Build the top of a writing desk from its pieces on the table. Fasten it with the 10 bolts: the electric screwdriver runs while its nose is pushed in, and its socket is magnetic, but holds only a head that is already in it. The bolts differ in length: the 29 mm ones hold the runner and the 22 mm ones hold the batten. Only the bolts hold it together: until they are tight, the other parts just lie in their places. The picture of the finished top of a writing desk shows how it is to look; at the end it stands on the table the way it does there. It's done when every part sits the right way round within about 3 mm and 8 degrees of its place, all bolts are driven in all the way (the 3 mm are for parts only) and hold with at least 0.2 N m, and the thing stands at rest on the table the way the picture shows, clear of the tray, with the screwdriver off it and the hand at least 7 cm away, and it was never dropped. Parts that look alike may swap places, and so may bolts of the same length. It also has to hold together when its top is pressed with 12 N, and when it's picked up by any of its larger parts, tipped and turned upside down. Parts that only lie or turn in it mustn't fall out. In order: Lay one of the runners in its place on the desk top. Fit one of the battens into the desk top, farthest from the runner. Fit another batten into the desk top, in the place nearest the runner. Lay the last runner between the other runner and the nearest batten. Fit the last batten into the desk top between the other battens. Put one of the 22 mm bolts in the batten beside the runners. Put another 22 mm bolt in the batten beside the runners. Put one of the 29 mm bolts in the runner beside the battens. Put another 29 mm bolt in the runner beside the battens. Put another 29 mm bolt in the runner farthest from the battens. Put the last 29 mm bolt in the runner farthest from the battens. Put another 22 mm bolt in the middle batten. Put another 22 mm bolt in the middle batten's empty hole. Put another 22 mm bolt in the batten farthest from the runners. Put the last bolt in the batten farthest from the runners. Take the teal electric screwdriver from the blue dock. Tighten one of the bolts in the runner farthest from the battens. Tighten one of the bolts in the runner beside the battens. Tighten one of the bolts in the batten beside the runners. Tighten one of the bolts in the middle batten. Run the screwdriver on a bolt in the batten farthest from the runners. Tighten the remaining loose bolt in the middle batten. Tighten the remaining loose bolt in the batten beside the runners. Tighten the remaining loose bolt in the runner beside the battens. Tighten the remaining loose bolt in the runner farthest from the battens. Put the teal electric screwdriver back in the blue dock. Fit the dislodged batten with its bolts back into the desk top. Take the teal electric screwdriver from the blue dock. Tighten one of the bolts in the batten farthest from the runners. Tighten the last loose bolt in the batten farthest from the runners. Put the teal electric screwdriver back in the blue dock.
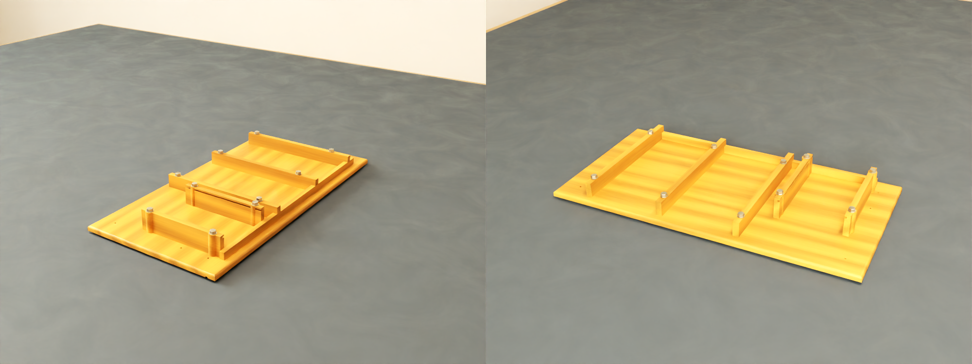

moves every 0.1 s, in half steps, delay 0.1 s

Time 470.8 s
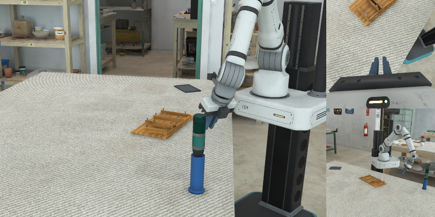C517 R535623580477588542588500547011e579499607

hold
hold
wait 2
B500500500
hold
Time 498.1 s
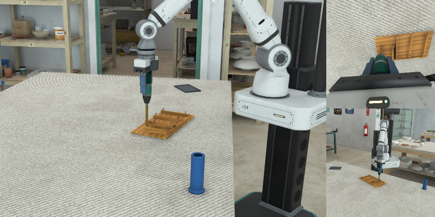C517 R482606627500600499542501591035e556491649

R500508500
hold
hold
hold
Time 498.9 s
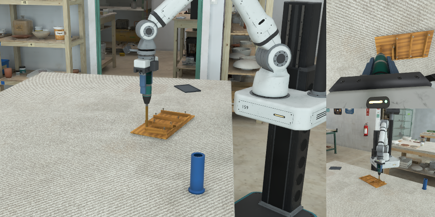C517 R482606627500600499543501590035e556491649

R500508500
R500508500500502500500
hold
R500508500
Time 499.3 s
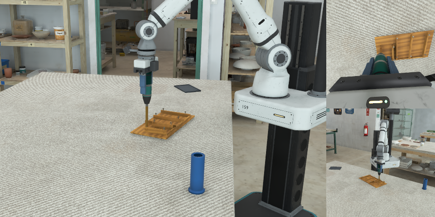C517 R482606627500600499543501590035e555492649

hold
R500508500
hold
R500508500
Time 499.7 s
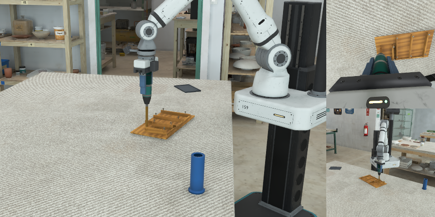C517 R482607627500600499544501590035e555492649

hold
R500508500
hold
R500510500500502500500
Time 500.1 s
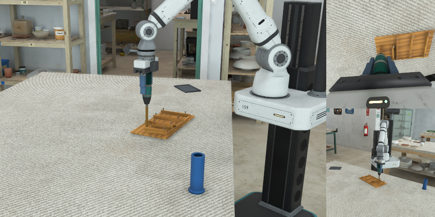C517 R482607627500600499544501590035e555492649

hold
R500508500
hold
hold
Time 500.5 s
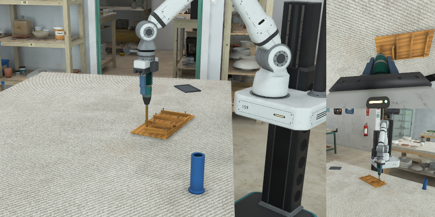C517 R482607627500600499545501590035e555492649

hold
hold
R500498500
R500498500500500500500
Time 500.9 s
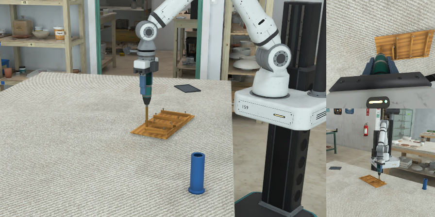C517 R482607627500600499544501590035e555492649

hold
hold
hold
hold
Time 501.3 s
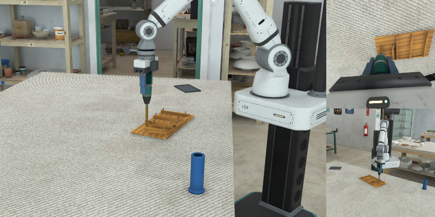C517 R482606627500600499544501590035e556491649

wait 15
R497502499
hold
R497500499500494500500
R498498501500488500500
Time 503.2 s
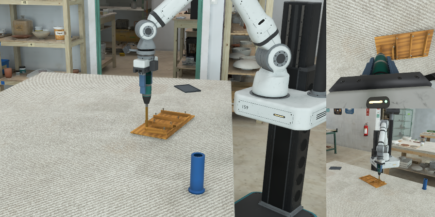C517 R482606626500600499543501590035e555492649

R498496501498490501500
R498494501
R499492498501498502500
R499488498
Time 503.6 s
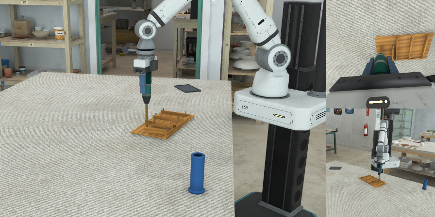C517 R482606627501600499539501592035e555492649

hold
hold
hold
hold
hold
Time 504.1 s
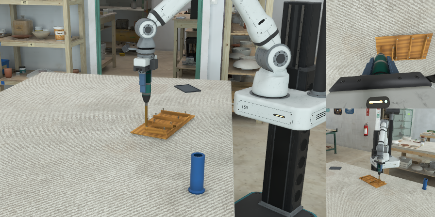C517 R482605626500600499538501592035e556491649

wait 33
R501494502
R501488506
R506480519500502500500
R515476540500504500500
R522478556
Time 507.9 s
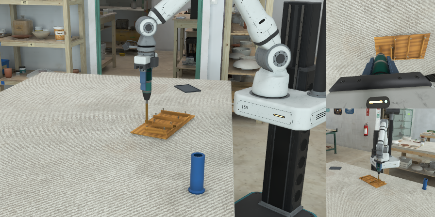C517 R483602631500600499540501592035e559489652

R526484563
R524492555
R515496535
R507500517
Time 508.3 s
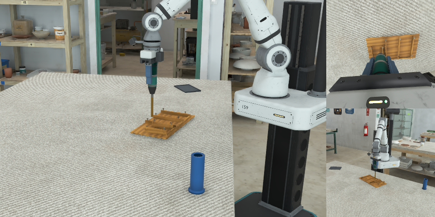C517 R488600642500600499540501592035e563486657

R501498506
hold
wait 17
R503500501
R504502500
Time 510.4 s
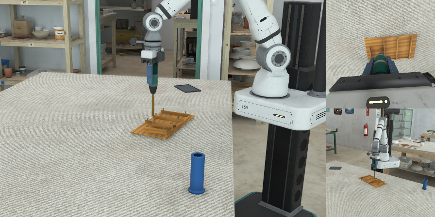C517 R488600642500600499540501592035e563486657

R506506499
R508508498
R506508499
R502504499
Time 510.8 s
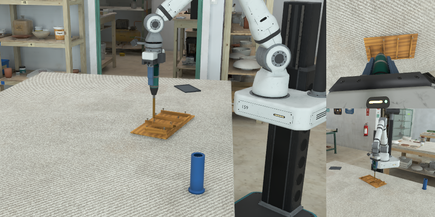C517 R489602642500600499540501592035e563486657

R502504499
hold
R500502500
R500502500
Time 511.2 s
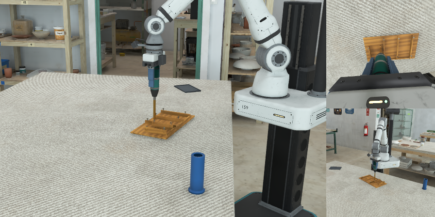C517 R489603642500600499540501592035e563486657

hold
hold
hold
hold
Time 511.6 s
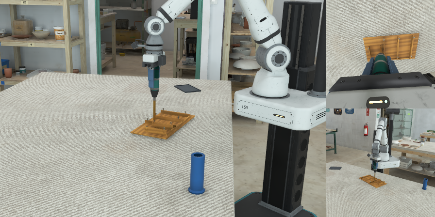C517 R489604642500600499540501592035e562486656

hold
hold
hold
hold
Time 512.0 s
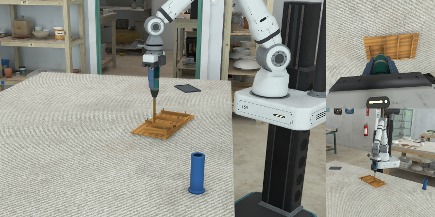C517 R489604642500600499540501592035e562486656

hold
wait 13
R500500500
R498504501
R498508501500502500500
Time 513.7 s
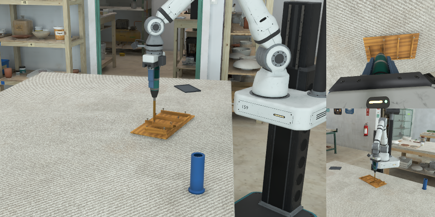C517 R489604642500600499540501592035e562487656

R500510500
hold
hold
R501506502
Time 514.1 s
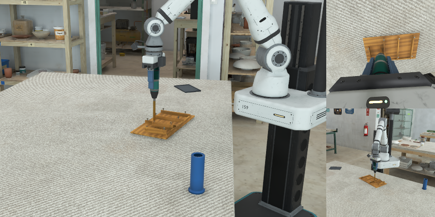C517 R489605642500600499541501591035e561487656

hold
R500508500
hold
hold
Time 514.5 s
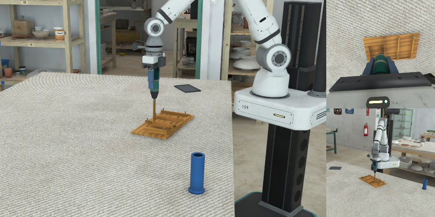C517 R489605642500600499541501591035e561487656

R500508500500502500500
hold
hold
hold
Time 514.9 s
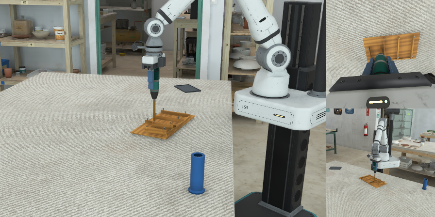C517 R489606642500600499541501591035e561487656

hold
R500508500
hold
hold
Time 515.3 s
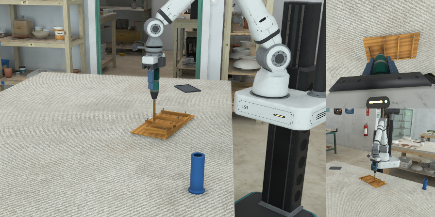C517 R489606642500600499541501591035e561487656

R501508502
hold
hold
R500508500500502500500
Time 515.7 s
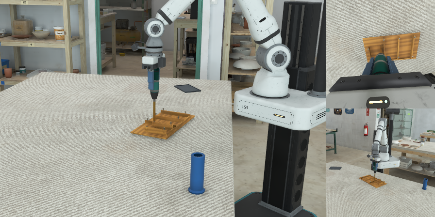C517 R489606642500600499541501591035e561487656

hold
hold
hold
hold
